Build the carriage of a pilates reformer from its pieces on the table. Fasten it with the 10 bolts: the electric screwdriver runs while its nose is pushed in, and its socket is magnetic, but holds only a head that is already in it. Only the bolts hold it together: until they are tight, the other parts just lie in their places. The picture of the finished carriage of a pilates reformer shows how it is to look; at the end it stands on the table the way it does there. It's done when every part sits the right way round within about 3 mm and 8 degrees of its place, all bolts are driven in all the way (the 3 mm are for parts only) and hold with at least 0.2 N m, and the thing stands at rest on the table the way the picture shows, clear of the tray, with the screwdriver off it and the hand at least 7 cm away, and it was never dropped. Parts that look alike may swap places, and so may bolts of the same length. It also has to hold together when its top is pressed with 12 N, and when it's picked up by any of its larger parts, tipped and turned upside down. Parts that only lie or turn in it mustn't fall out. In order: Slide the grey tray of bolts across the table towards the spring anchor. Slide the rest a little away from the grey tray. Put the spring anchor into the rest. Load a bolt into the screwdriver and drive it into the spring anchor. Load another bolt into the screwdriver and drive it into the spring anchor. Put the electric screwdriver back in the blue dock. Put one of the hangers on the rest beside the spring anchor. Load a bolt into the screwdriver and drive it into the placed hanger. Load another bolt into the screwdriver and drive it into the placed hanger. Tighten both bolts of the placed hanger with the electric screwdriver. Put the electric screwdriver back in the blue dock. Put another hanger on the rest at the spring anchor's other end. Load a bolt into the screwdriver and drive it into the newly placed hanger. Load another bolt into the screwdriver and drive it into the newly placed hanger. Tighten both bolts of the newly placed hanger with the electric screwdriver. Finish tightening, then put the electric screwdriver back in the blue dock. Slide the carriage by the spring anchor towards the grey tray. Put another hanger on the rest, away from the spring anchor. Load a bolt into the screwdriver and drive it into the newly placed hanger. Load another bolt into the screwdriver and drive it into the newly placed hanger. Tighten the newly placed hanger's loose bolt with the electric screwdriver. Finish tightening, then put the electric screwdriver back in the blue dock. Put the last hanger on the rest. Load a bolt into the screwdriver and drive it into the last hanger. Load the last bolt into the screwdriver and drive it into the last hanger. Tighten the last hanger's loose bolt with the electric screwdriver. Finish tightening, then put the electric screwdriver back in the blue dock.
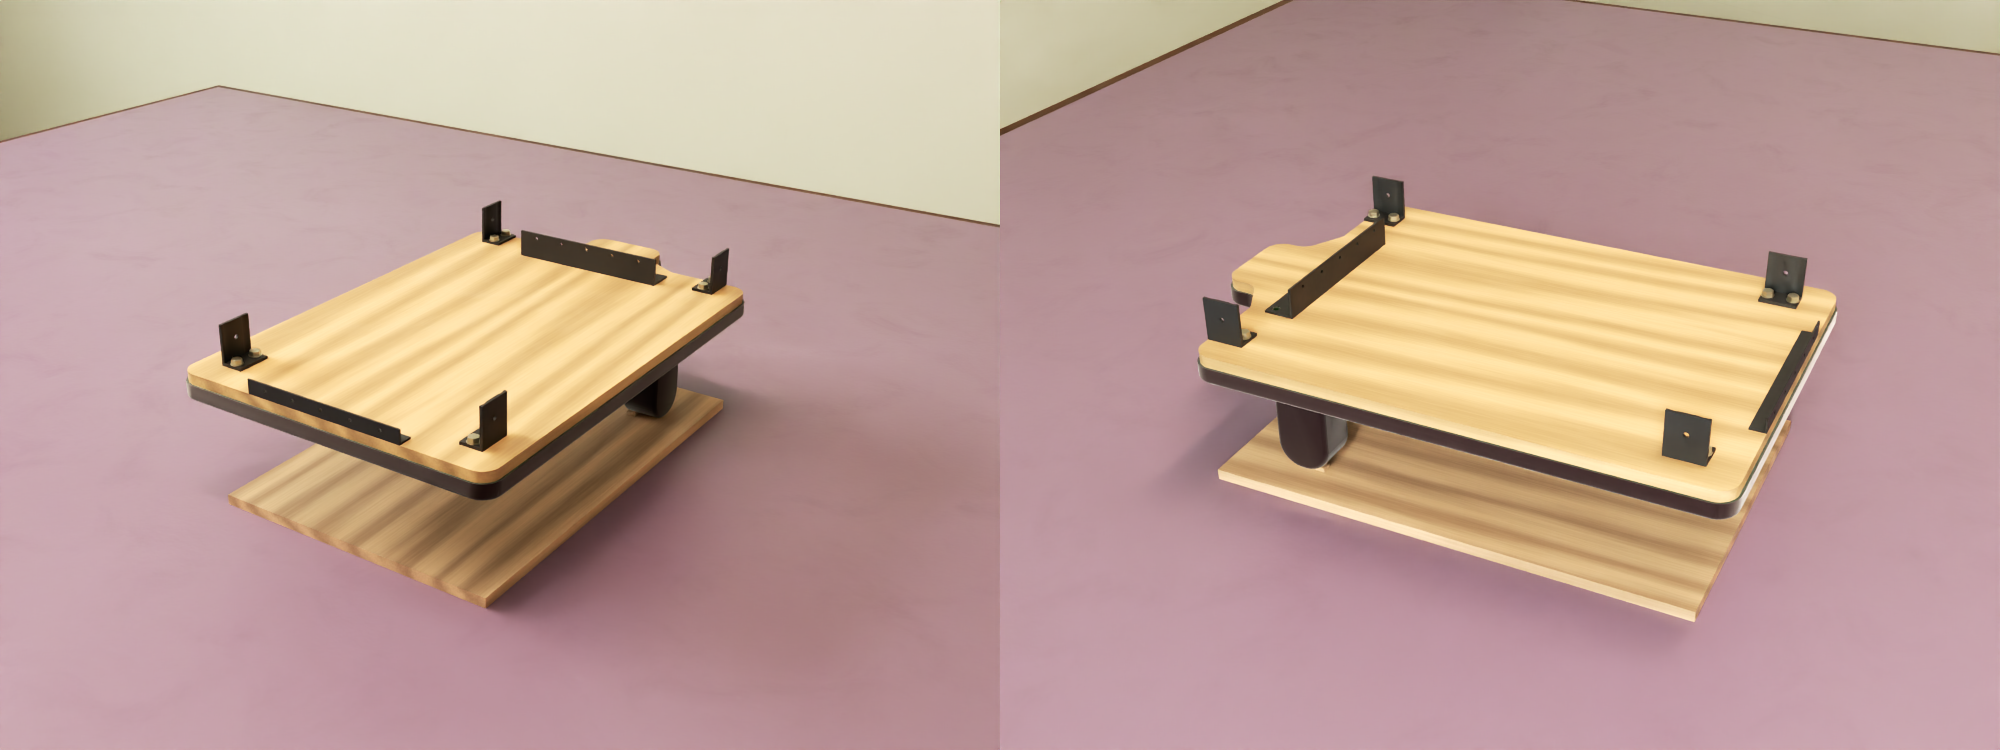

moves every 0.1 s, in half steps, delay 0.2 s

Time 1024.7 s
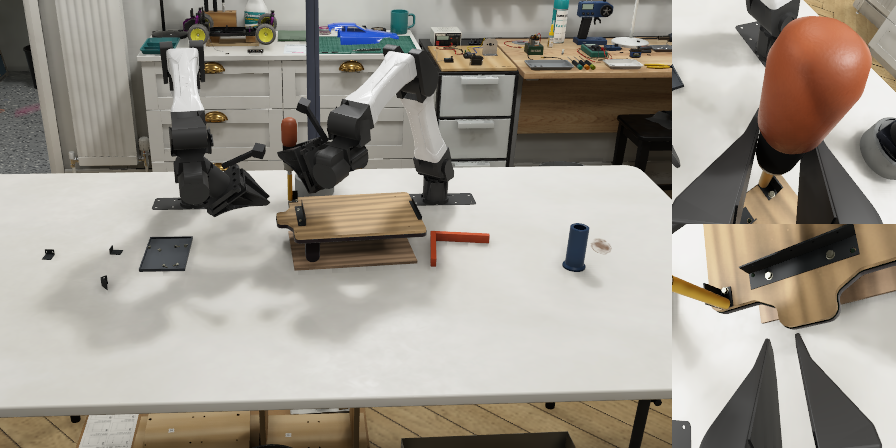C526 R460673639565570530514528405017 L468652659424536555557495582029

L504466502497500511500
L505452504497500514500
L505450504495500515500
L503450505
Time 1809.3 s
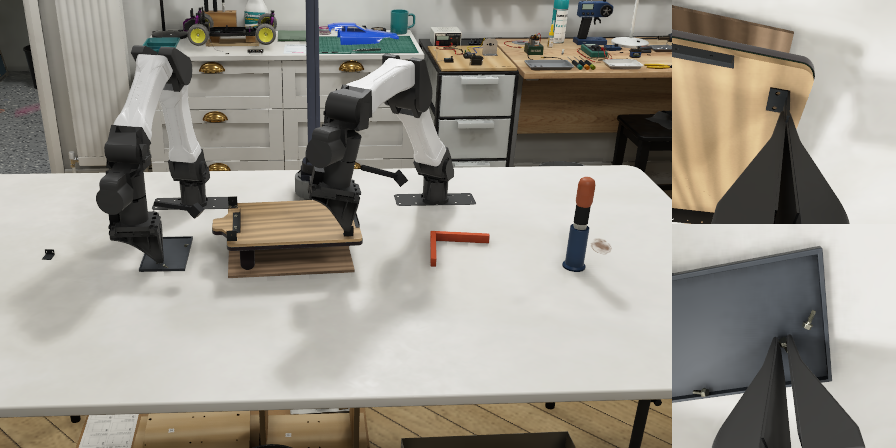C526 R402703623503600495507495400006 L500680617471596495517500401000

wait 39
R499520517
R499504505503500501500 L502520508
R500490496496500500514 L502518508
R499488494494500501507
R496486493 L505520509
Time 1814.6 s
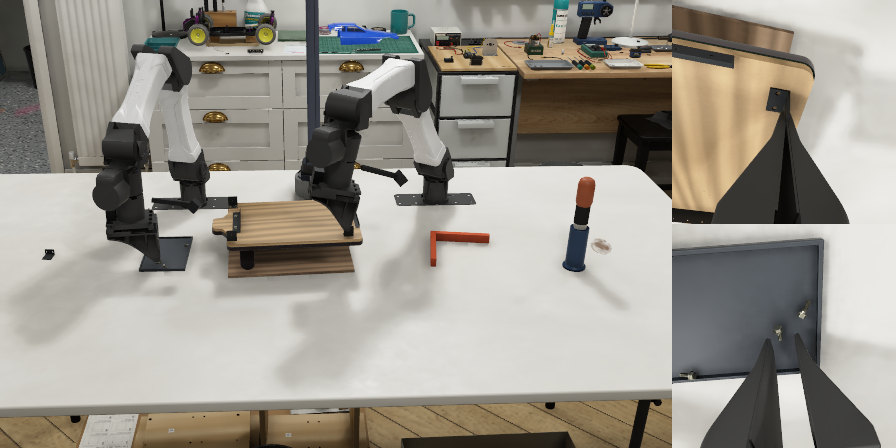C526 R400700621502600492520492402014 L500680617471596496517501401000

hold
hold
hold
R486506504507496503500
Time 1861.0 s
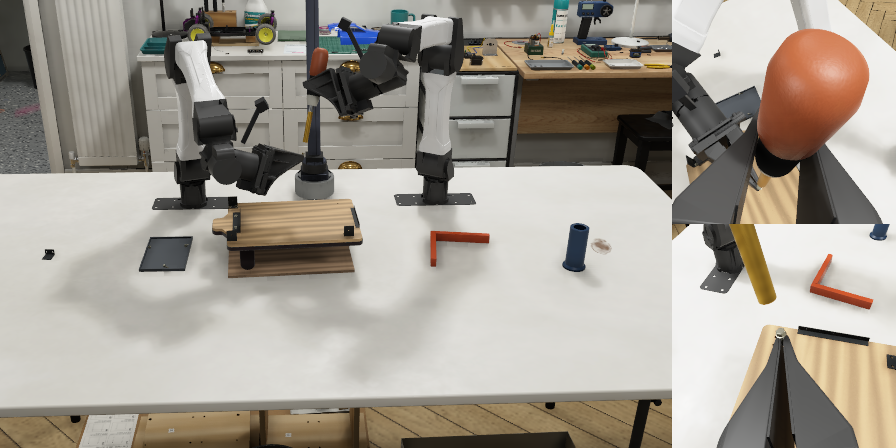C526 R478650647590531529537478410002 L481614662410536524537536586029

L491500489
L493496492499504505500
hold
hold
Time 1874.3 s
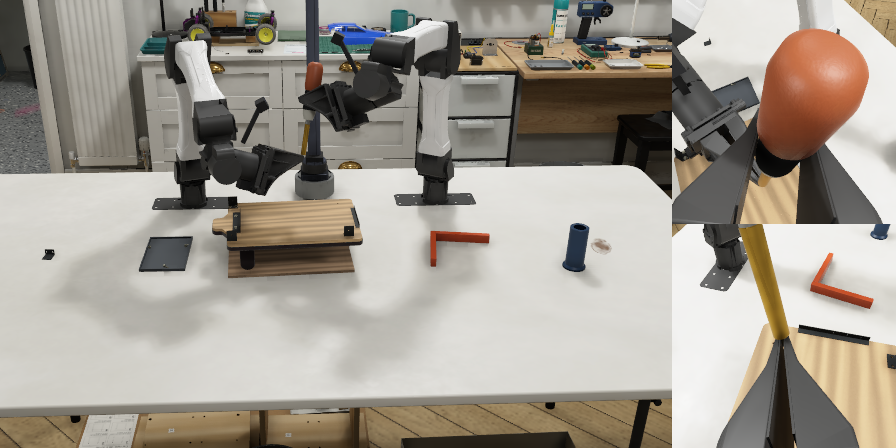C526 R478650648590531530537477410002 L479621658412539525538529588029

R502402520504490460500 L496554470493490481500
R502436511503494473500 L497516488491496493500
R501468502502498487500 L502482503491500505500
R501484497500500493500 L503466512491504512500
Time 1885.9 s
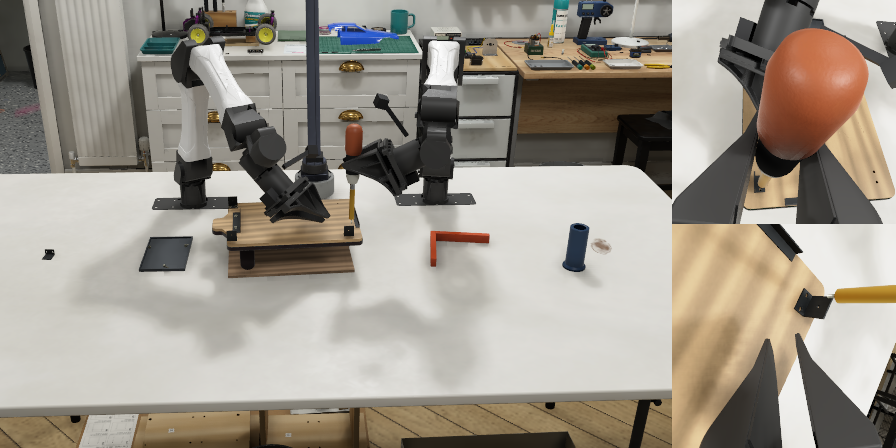C526 R492675624570567476557427461017 L502642622408540502504505600029

hold
hold
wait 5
R502526499
hold
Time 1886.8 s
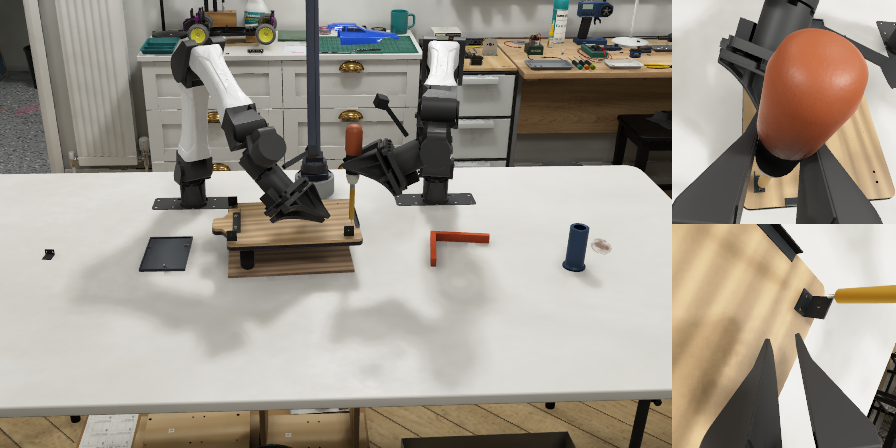C526 R492675624570567476557427461017 L502642622408540502504505600029

hold
R501522497505504501500 L499482494501500513500
R498508492513504499500 L499484494501500509500
R495498487525506495500 L497486495500500507500
R494494485542508492500 L497486495499500505500
R494488485560512488500 L497488495500500504500
R489484486577516485500
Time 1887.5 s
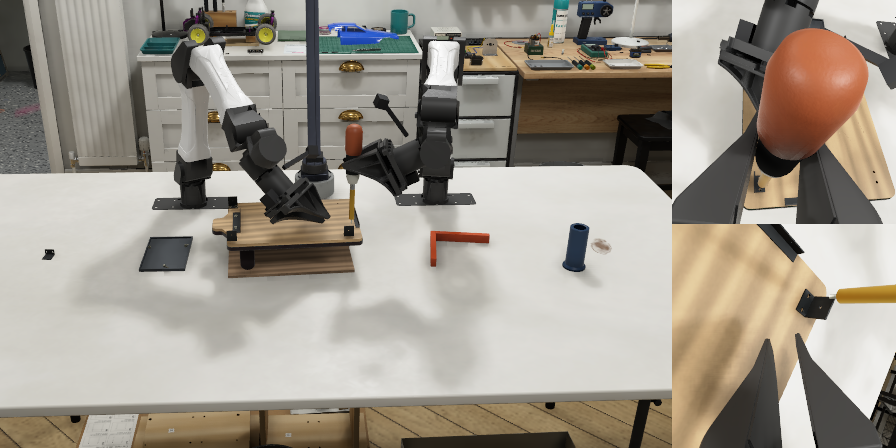C526 R491675623570568478555429457017 L502642622408540502504505600029

R485482490589518482500 L498492492502498503500
R483480494598520481500 L497498490
R480474493604522480500 L497506488507498503500
R479466489606524479500 L498512485
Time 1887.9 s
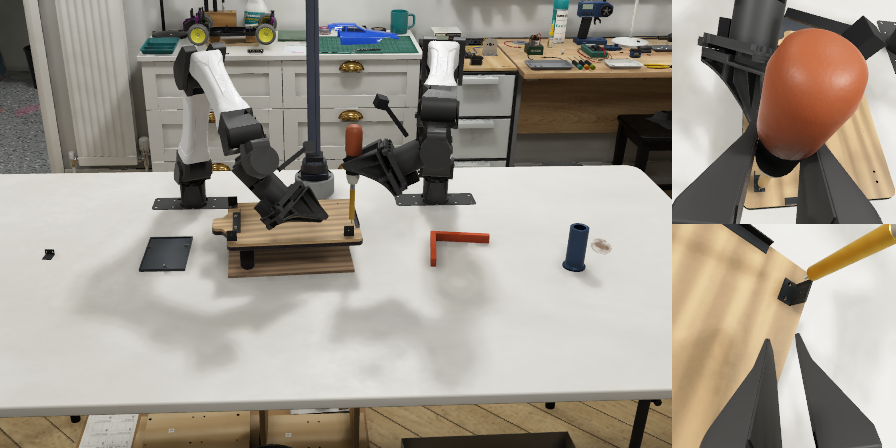C526 R490673618573568490548439437017 L502642622409540502504505600029

R480460486604524480500 L497518483508500505500
R481460483600524480500 L499520482508500505500
R483462482589522482500 L497516483508500505500
R486470488574520484500 L498508485
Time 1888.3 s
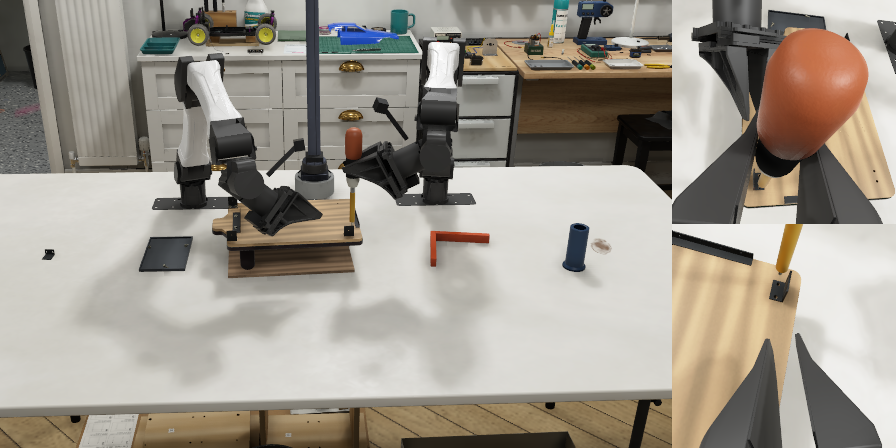C526 R487668614579560510535470411017 L502645621409541503504501600029

R489478490558514489500
R494486494542510492500 L498496489
hold
hold
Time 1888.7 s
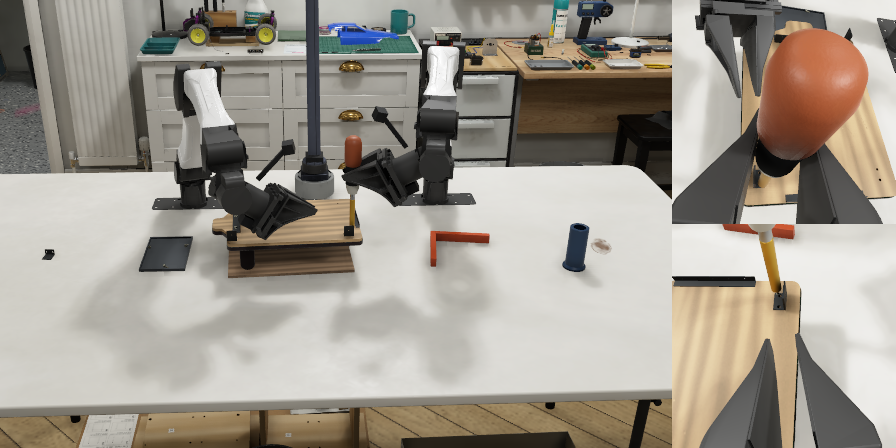C526 R485665613583552520527493404017 L502647620409541504504499600029

hold
hold
hold
hold
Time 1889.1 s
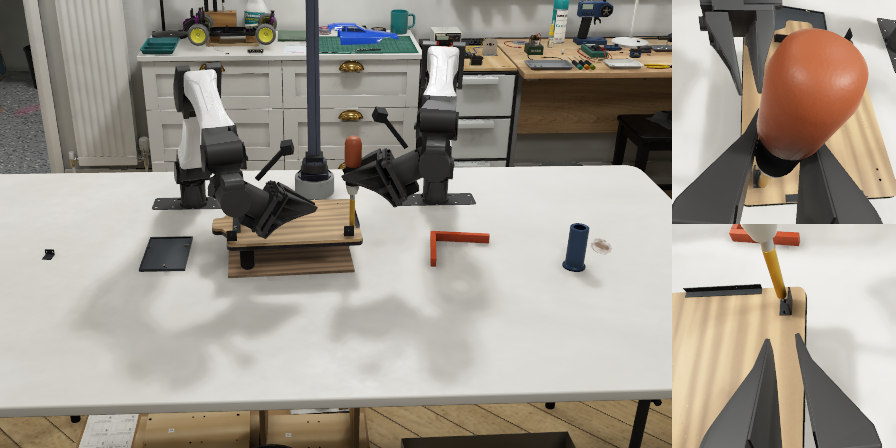C526 R485664613584551521527496404017 L502647620409541504504499600029

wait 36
L499488494
L498484497496502509500
L496480498494504510500
L496480498493504511500
L497480499492504510500
L497480499490504511500
hold
hold
L498482497492504510500
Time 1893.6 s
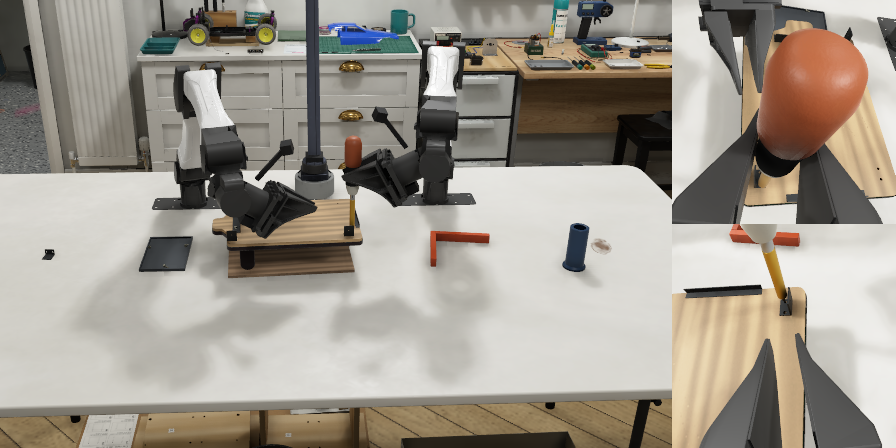C526 R485664613584551521526497404017 L501647620409541504504500600029

L498484497
hold
L497484495494504510500
hold
hold
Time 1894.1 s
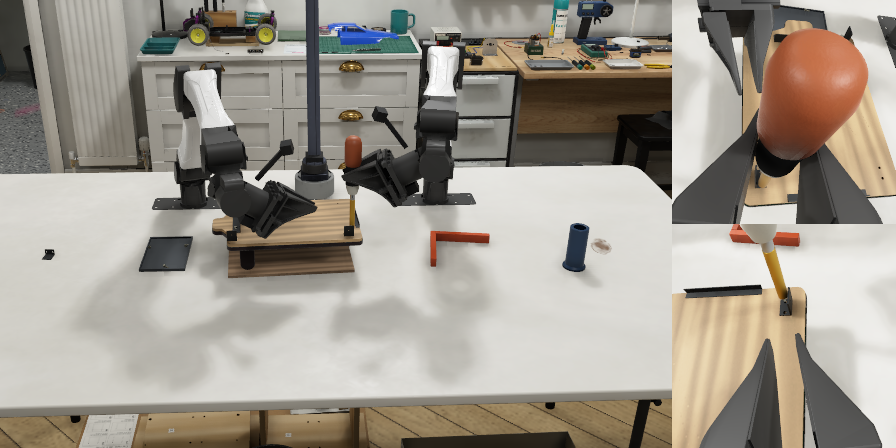C526 R485664613584551521526497404017 L501648620409541504505501600029

hold
hold
hold
hold
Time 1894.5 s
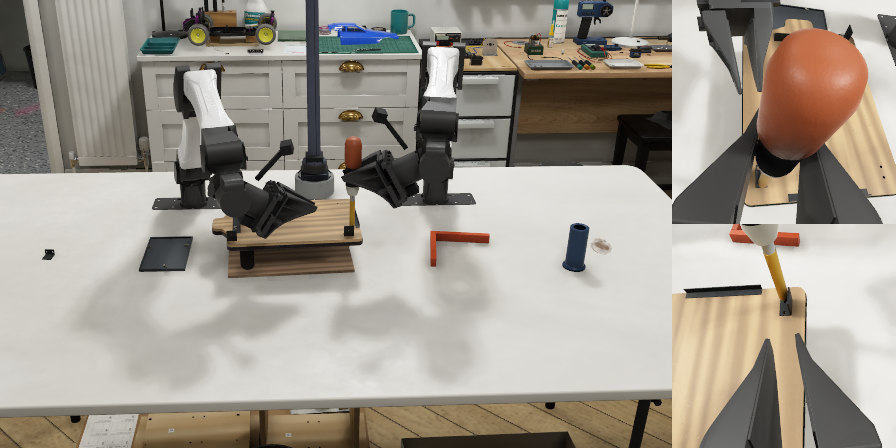C526 R485664613584551521526497404017 L501648620409541504505501600029

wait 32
L498480497497502511500
L497478495499500510500
hold
L497478495501500509500
hold
L497480495502500511500
L497482495
L496484493503500510500
L496488493
L496490493
L496490493503500510500
hold
hold
L498490492503500510500
hold
hold
L496488493
hold
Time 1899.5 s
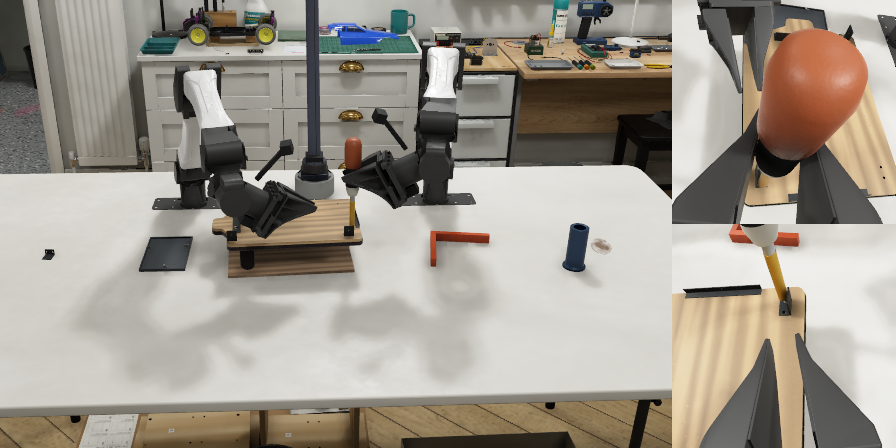C526 R485664613584551521526496404017 L501649620409541504505500600029

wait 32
L497482495499500510500
L496480498499502510500
hold
L497482495
L497484495
L496486493
hold
R499504494
hold
hold
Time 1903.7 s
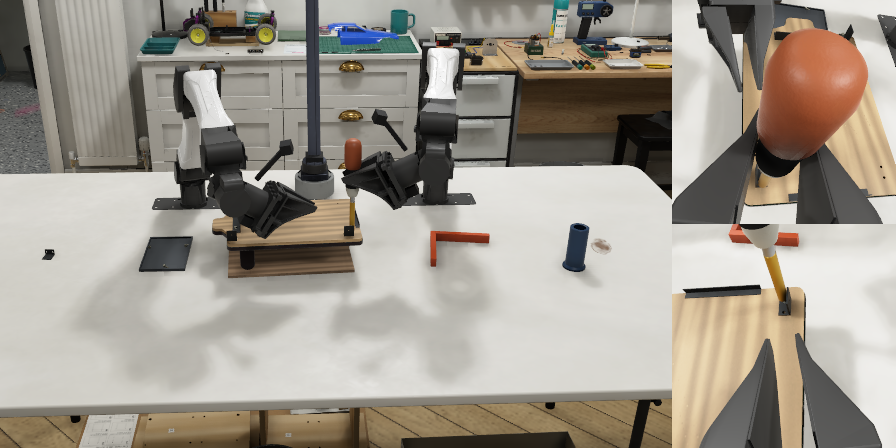C526 R485664613584551521526496404017 L501649620409541505505500600029

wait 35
R503502501500500500500 L498480497
R510496513485494502500 L497472499495500508500
R516498523466488506500 L498470501
R518508531450484509500
R521516539431480513500 L499472498497498507500
R523516540416476515500
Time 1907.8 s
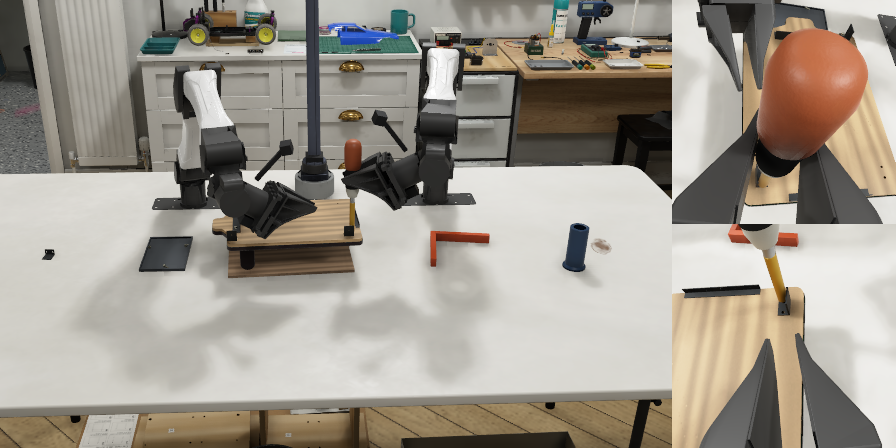C526 R486664613583552521528494404017 L501649619409541504505500600029

R521518532404474515500 L499476498
R518522522398474516500 L496480498498500508500
R515526514394476517500 L496486498499502510500
R513524506394478517500 L495488496
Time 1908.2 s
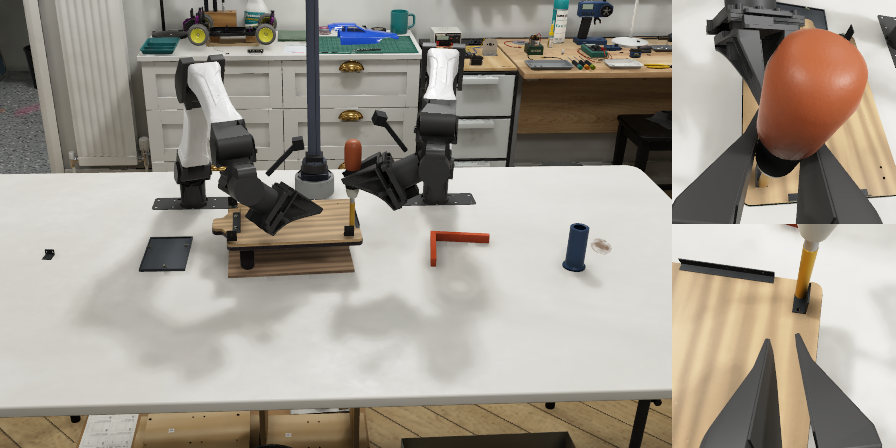C526 R489668621578562513539470413017 L501649619409541504504499600029

R513518499395480516500 L497490495501502509500
R511508491399484514500
R510498485409488512500 L496492493
R505492481426492509500 L496494493501500506500
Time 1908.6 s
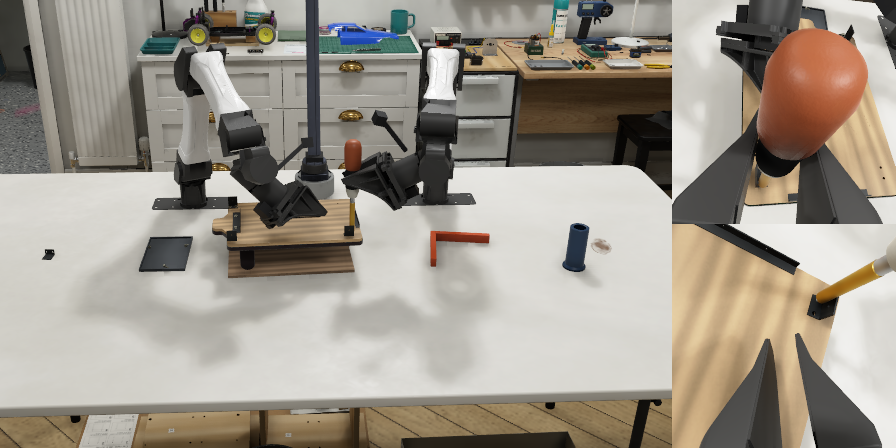C526 R491674626572569496551442436017 L501649619409541505504499600029

R504488479443494506500
L498494492
L497488495499500505500
L497476499496502509500
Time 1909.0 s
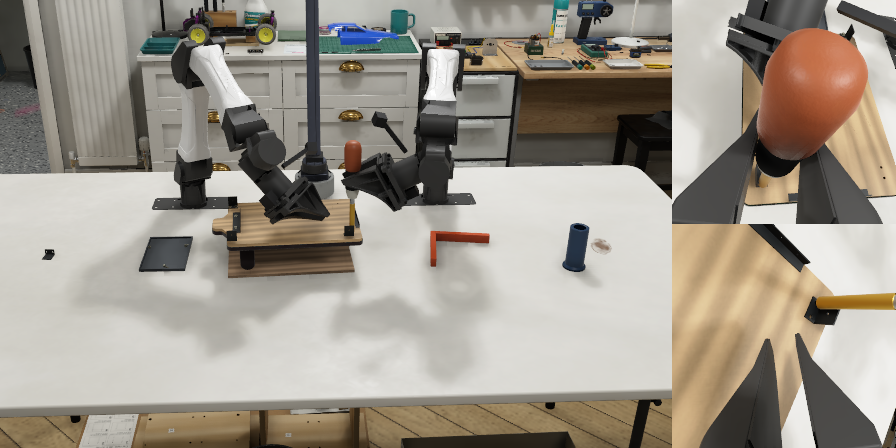C526 R492675626570568481556430456017 L501650619409541505504498600029

L498470501494502510500
hold
hold
hold
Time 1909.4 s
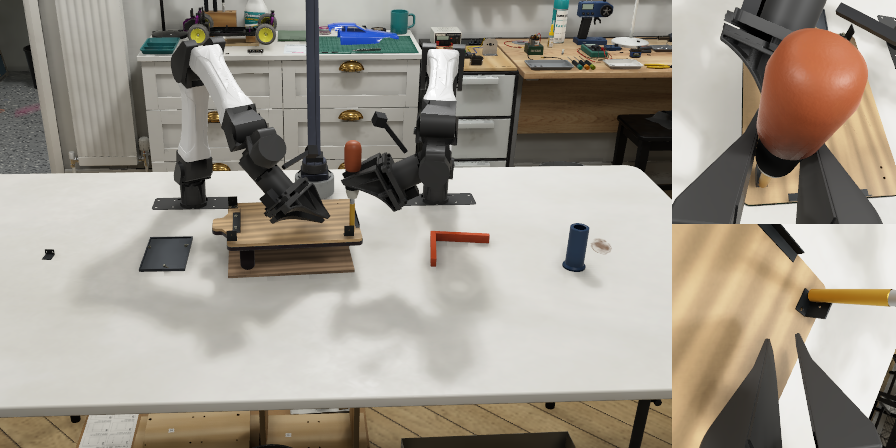C526 R492675624570567476557427461017 L501649619409541505504498600029

R499488503488500500500
hold
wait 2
R501484502
hold
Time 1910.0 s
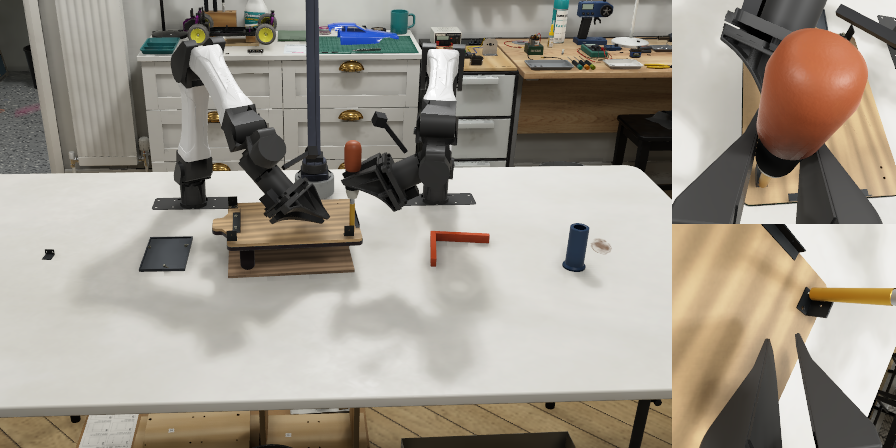C526 R492675624569568475557427461017 L501649619409541505504498600029

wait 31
L497478499496502509500
L498494497500500504500
L500514493503500498500
L502534492507498491500
L502554492510498485500
L505572492514498480500
L507586491515498475500
L508592490517498474500
L509594492517498474500
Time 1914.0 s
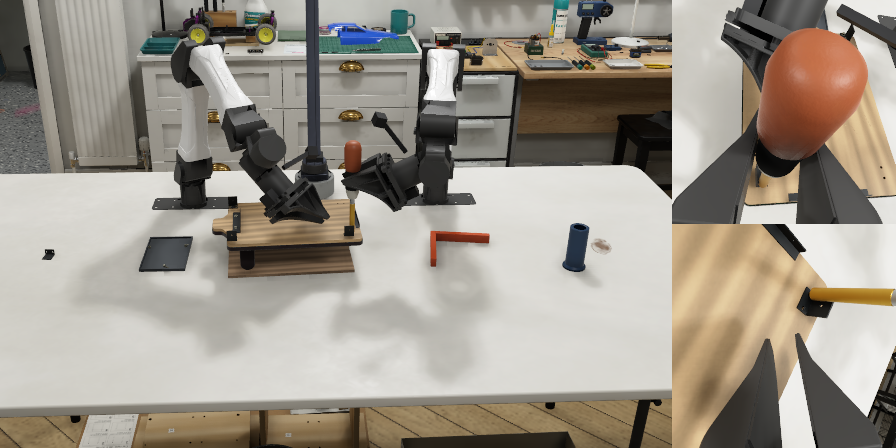C526 R492675624569568475557427461017 L501650619409542505504498600029

L509590492517498474500
L509590492
hold
L509590492
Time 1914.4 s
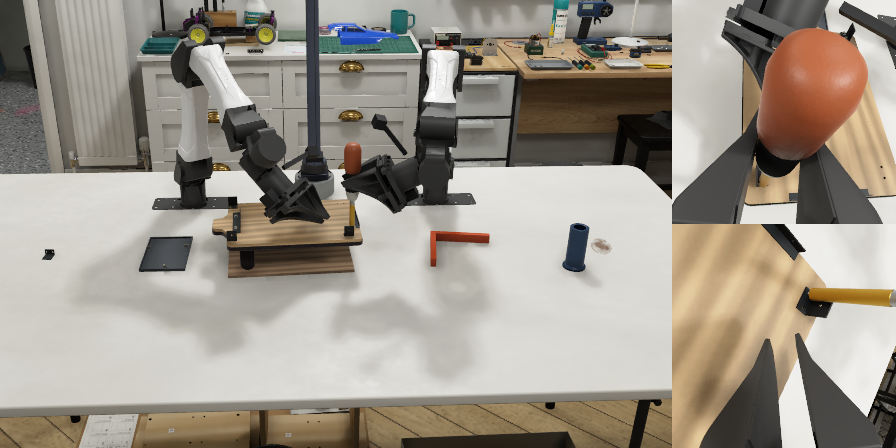C526 R492675624569568475557427461017 L501652619410543505504497600029

hold
L510592494
L510592494516498472500
L510592494
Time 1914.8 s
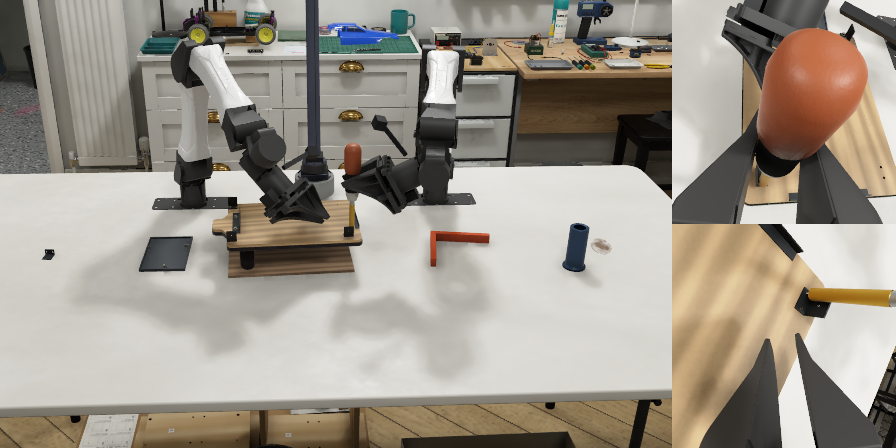C526 R492675624569568475557427461017 L501652618410542505504496600029

hold
L510592494
L510592494516498472500
hold
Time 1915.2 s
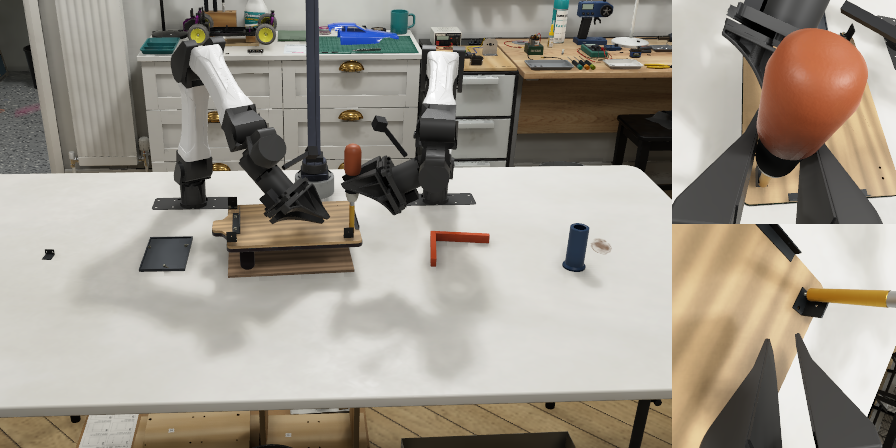C526 R492675624569568475557427461017 L501652618409542505504496600029

hold
hold
hold
hold
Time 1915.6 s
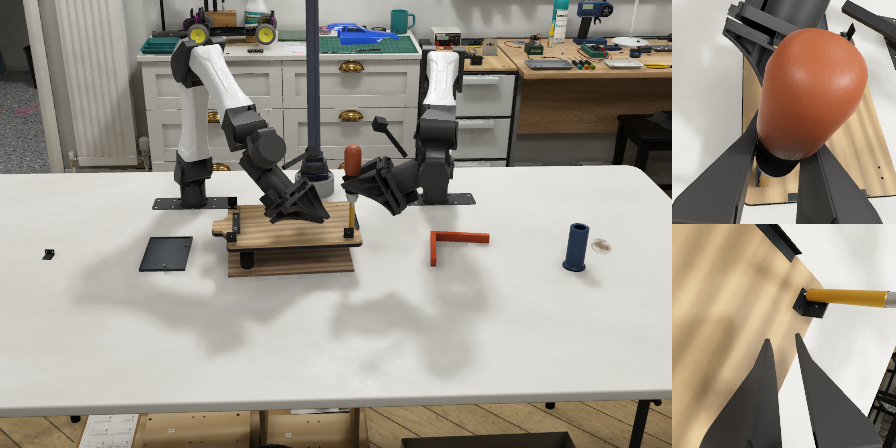C526 R492675624569568475557427461017 L501652618409542505504496600029

hold
L507574496514498476500
L504536500505498485500
L502498503497500495500
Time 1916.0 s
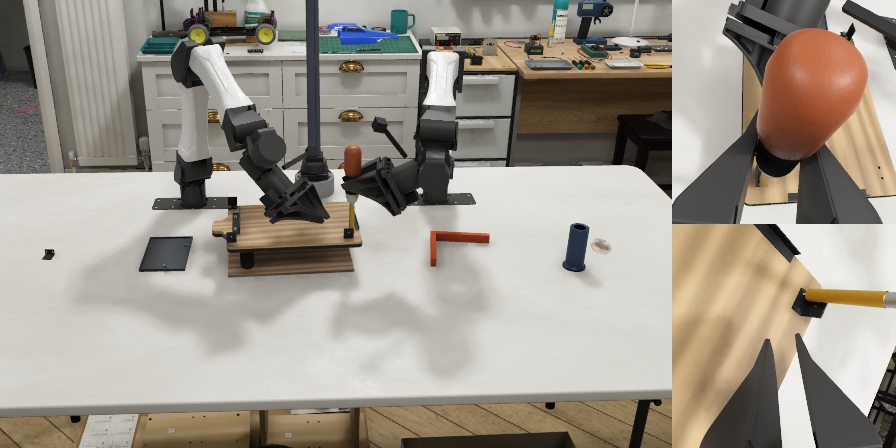C526 R492675624569568475557427461017 L501652618409542505504496600029

L501466506490500503500
L499448510487502510500
L499444510485502509500
L497444511
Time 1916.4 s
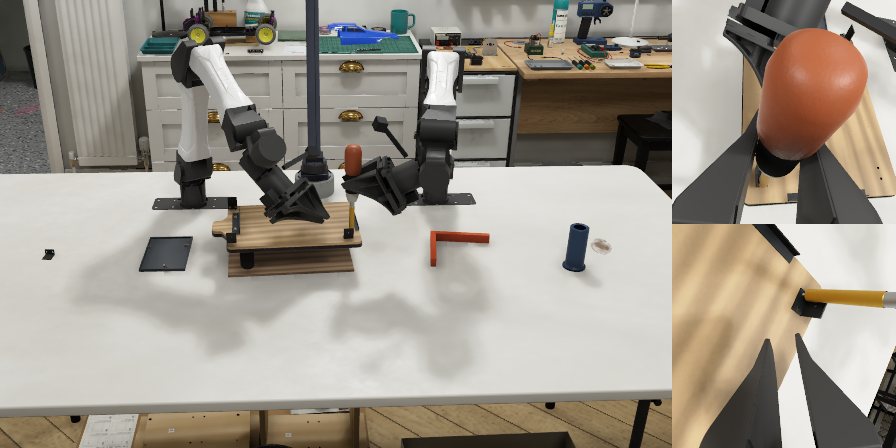C526 R492675624569568475557427461017 L501651619409541505504496600029

L499446510
hold
hold
L498450508
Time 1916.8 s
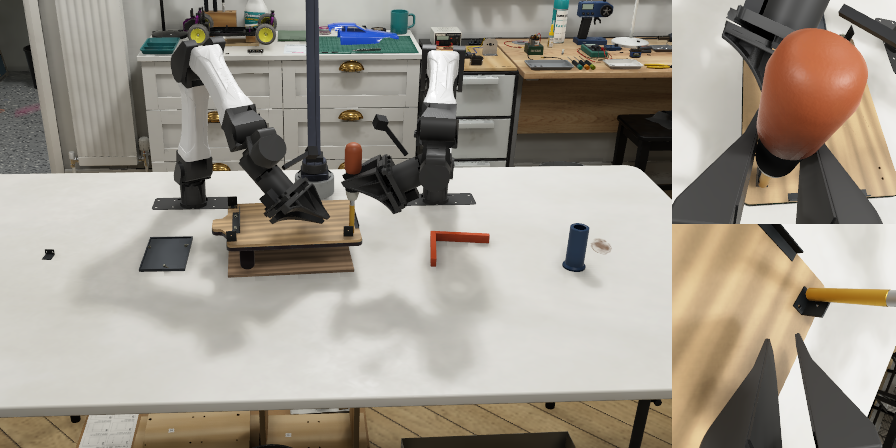C526 R492675624569568475557427461017 L501650619409540505504496600029

hold
hold
hold
hold
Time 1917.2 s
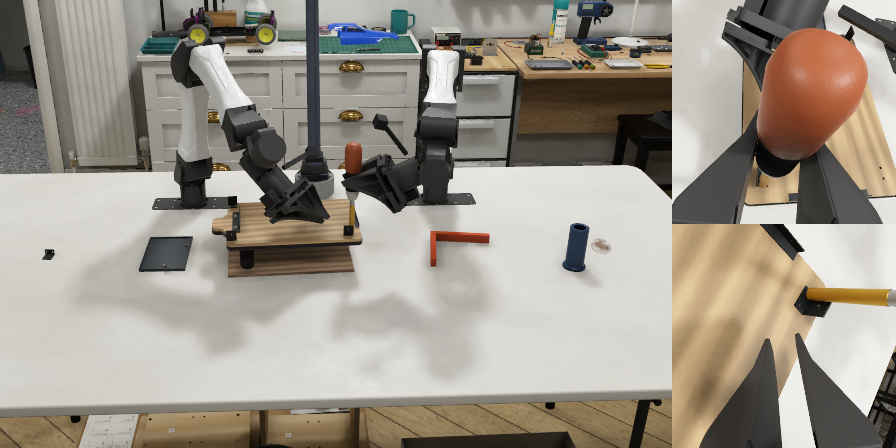C526 R492675624569568475557427461017 L501650619409540505504496600029

hold
hold
hold
hold
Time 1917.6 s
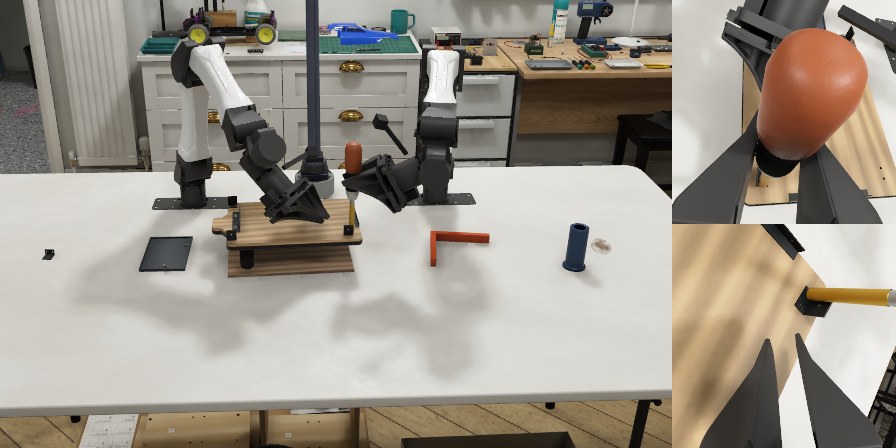C526 R492675624569568475557427461017 L501650619409540505504496600029

hold
hold
hold
hold
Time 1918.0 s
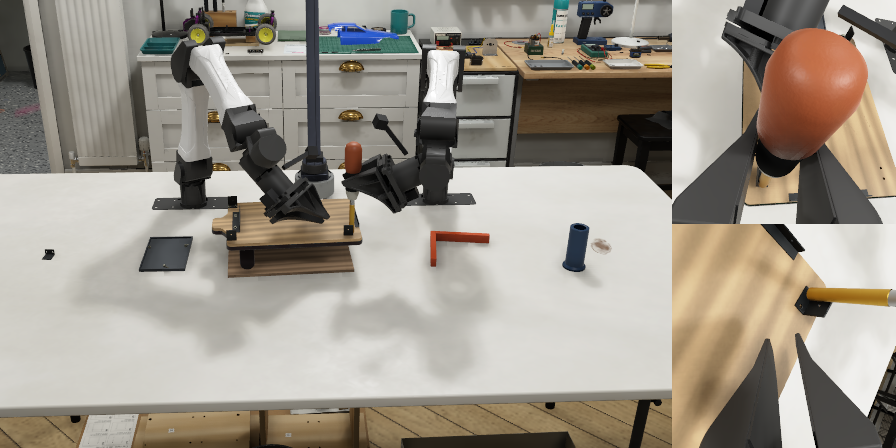C526 R492675624569568475557427461017 L501650619409540505504496600029

hold
hold
hold
hold
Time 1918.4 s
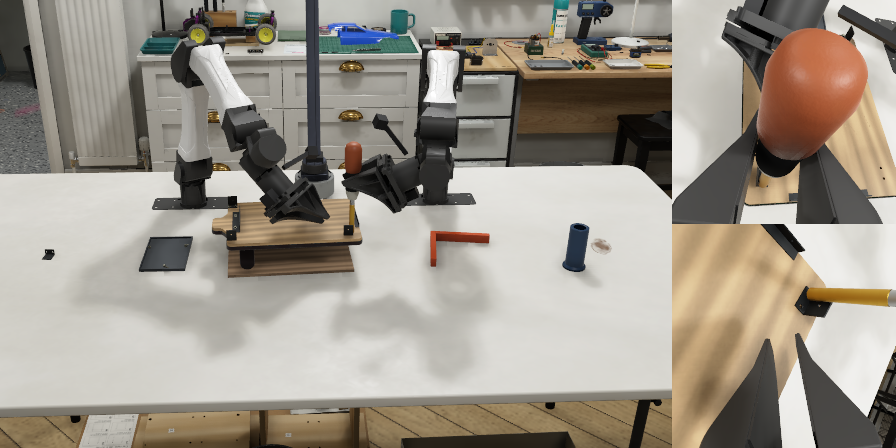C526 R492675624569568475557427461017 L501650619409540505504497600029

hold
hold
hold
hold
hold
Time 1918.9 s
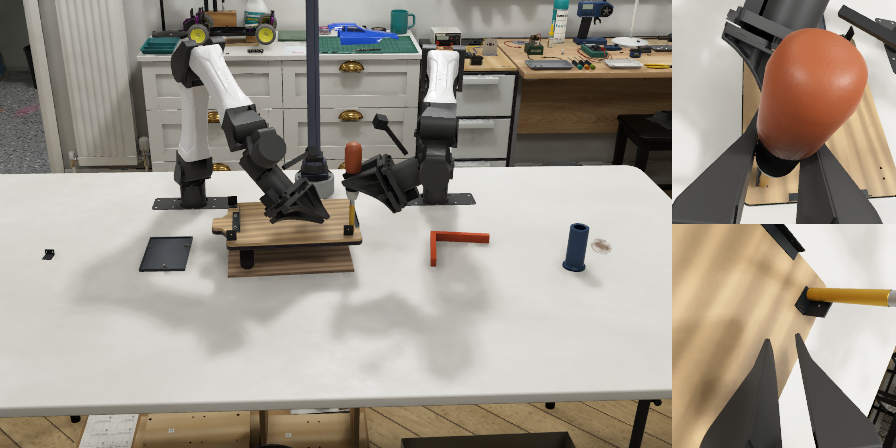C526 R492675624569568475557427461017 L501650619409540505504497600029

hold
hold
hold
hold
hold
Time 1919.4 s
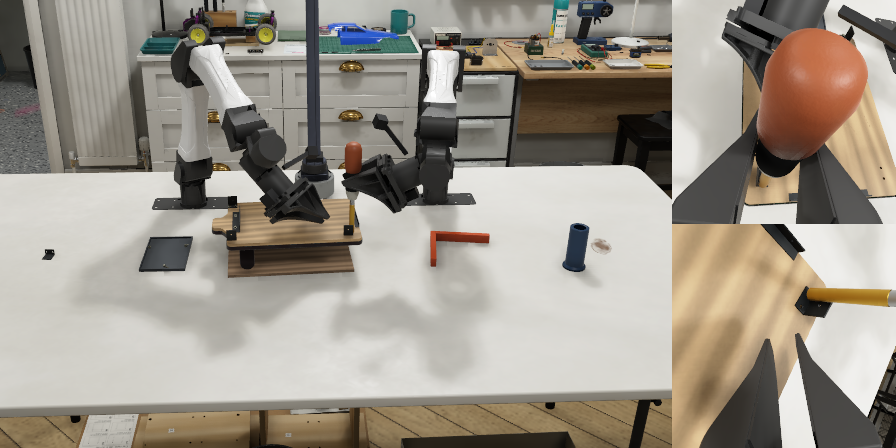C526 R492675624569568475557427461017 L501650619409540505504497600029

hold
hold
hold
hold
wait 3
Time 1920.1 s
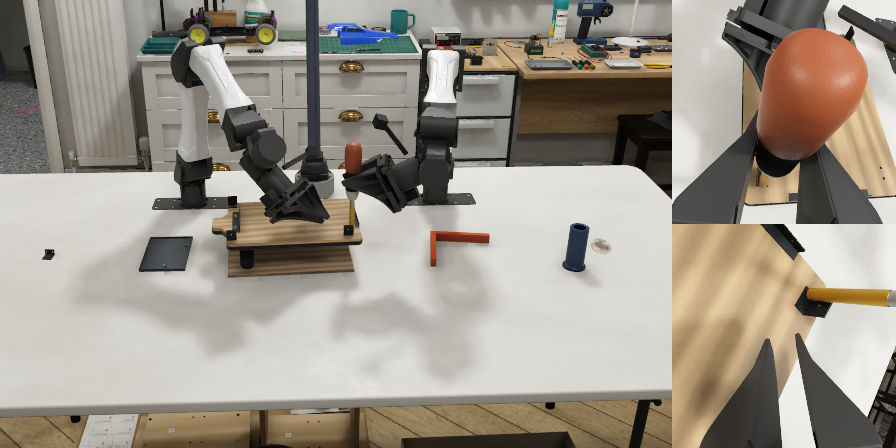C526 R492675624569568475557427461017 L501650619409541505504497600029

hold
hold
hold
hold
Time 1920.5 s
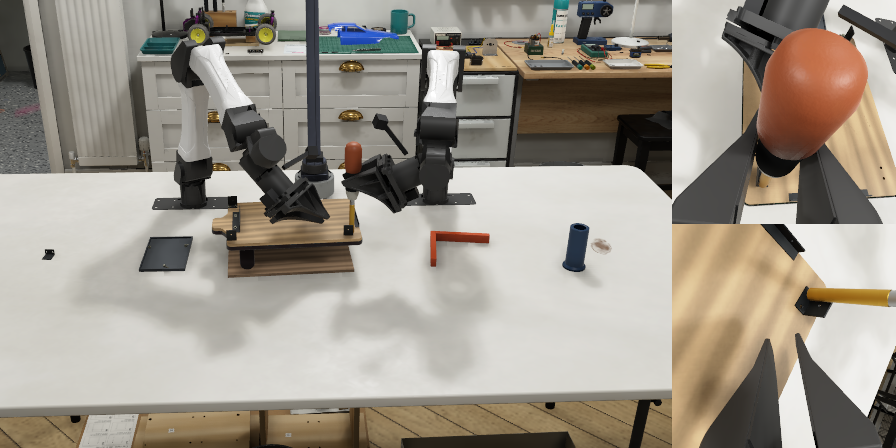C526 R492675624569568475557427461017 L501650619409541505504497600029

hold
hold
hold
hold
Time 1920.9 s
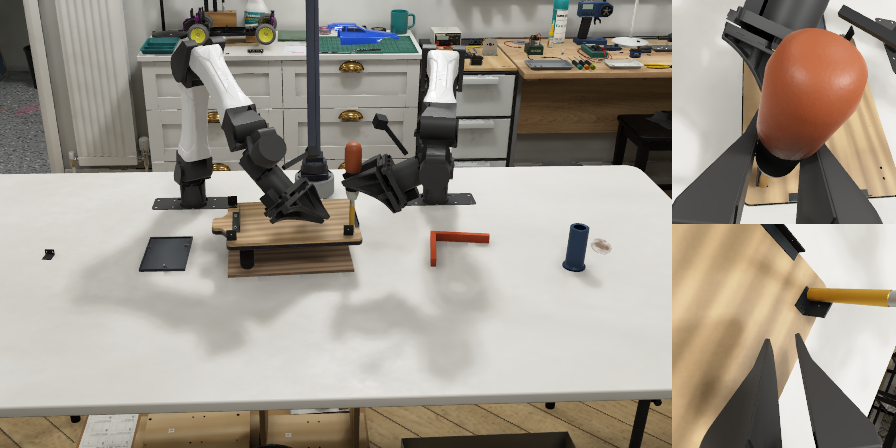C526 R492675624569568475557427461017 L501650619409541505504497600029

hold
hold
hold
hold
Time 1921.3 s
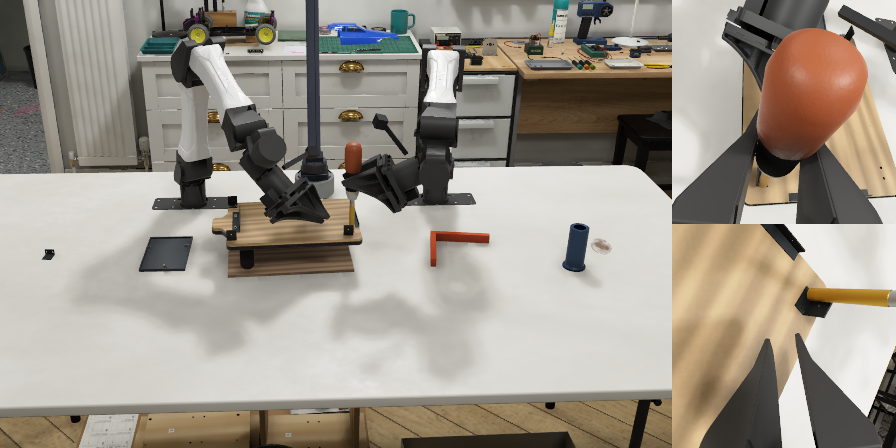C526 R492675624569568475557427461017 L501650619409541505504497600029

R504488502493498497496 L497452507487502510500
R507494508499498494500 L499456505491502512500
R511506510503498493496 L498458504492502514500
R512522512
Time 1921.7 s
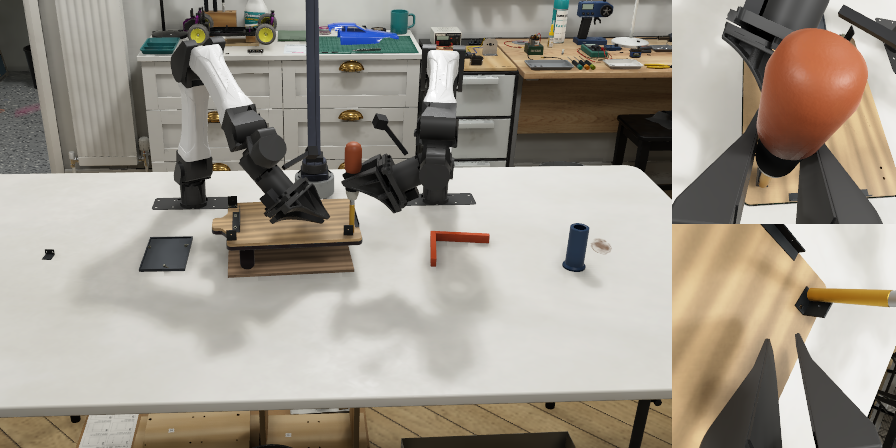C526 R492675624569568475557427461013 L501650619409541505504497600029

R512534512507496496497
R512540512510496497500
R511540507509498499505
R504544502508498502500
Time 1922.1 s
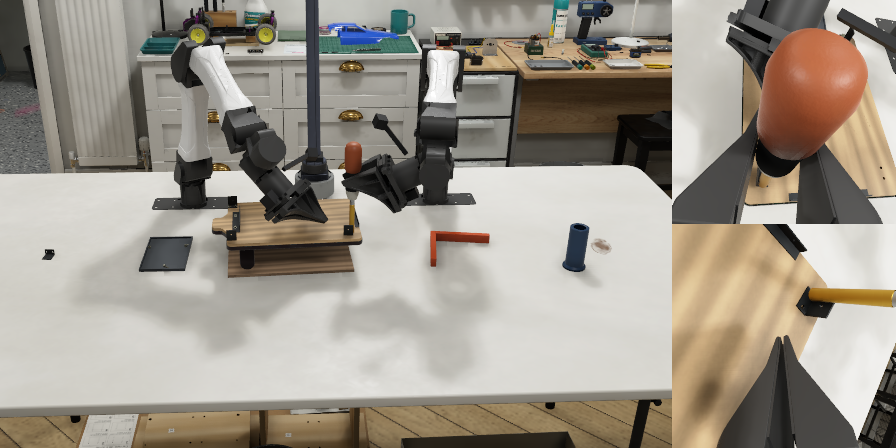C526 R492677624570567475556427462002 L501650619409541505504496600029

R501542502507500503500
R499538503507500503500
R499538503507500503500 L497450507
R498544504509500507500 L497438511488502514500
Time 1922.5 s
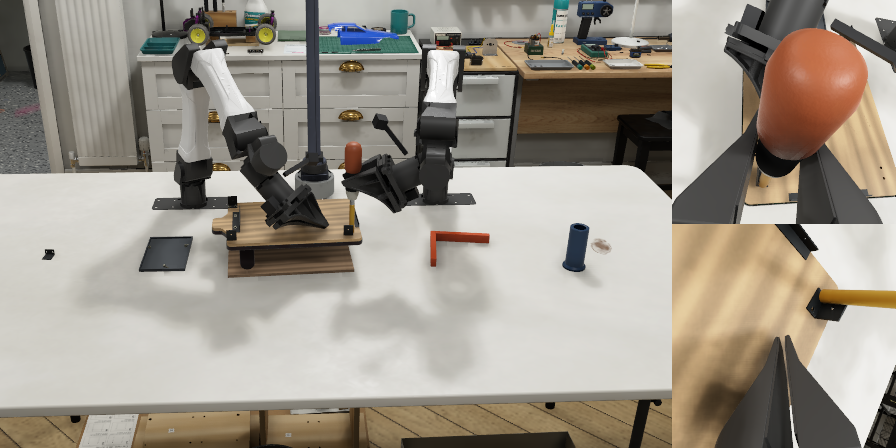C526 R492679624570567476557427461004 L501650619409541505504496600029

R495546508 L498426515483502515500
R493548509510500508500 L500414519480502517500
R493548509 L501402525474502515500
L502392531471502515500
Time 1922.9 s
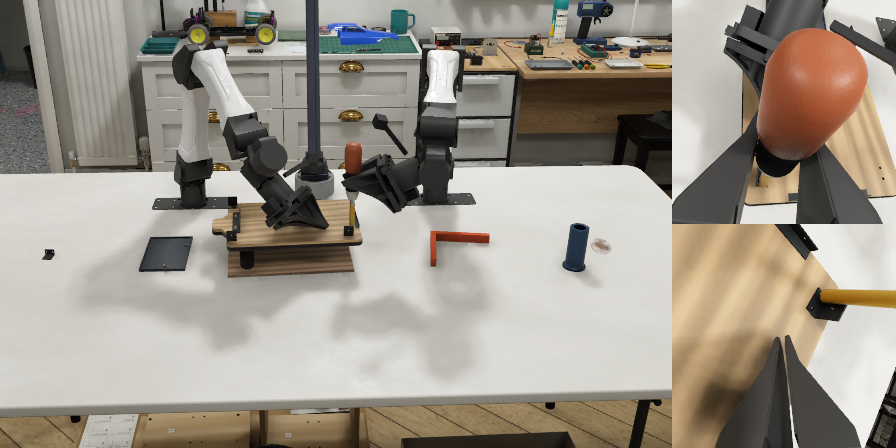C526 R492680624570568476557428461004 L501650619409541505504497600029

R495536508507502508500 L502394534470502513500
R499512503501500502500 L502402531473502514500
R501494502497500499500 L501418525
R502478503493500497500 L501432521
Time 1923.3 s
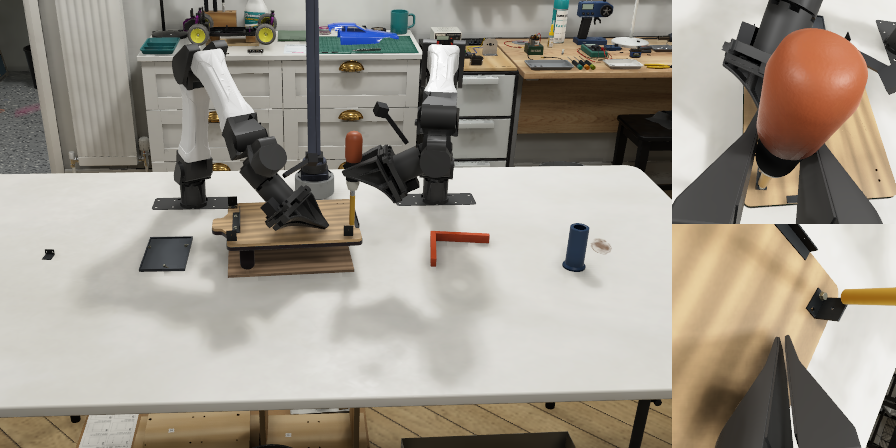C526 R492680624570567477557427461004 L502643621408540503504503600029

R502472503491500496500
R502472503
hold
hold
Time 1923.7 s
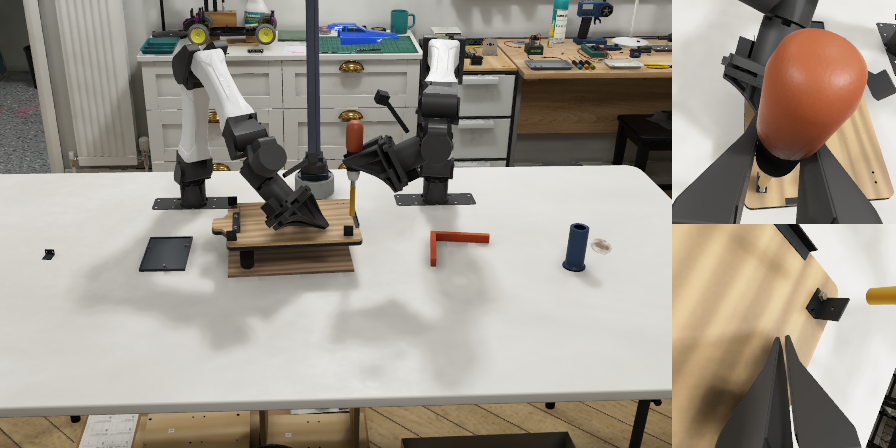C526 R492679624570567477556427461004 L502640622408540501504507600029

hold
hold
hold
hold
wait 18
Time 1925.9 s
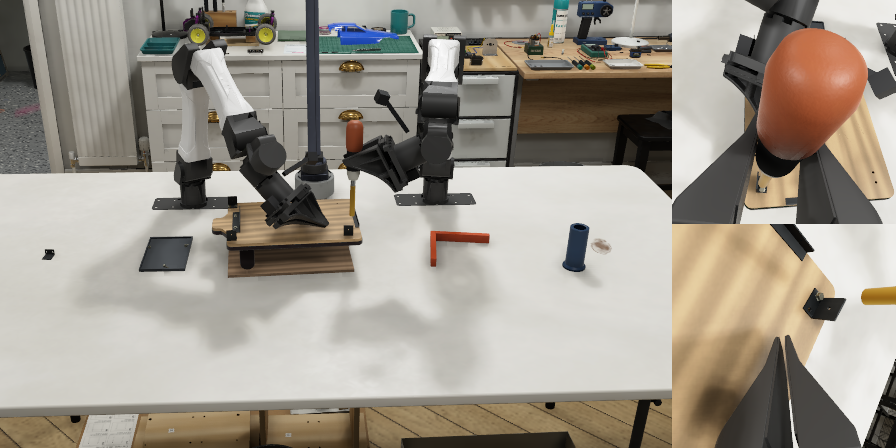C526 R492678624571566476556427462004 L502640622408540501504507600029

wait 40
R498474497490502499500 L494440522485506514500
R490462487486502499500 L485428534483510515500
R480444477479504501500 L474414550478516518500
R464428470470504504500 L459398568475520520500
R443412462459504510500 L446380593468526521500
R414402449449504516500 L438364616465532523500
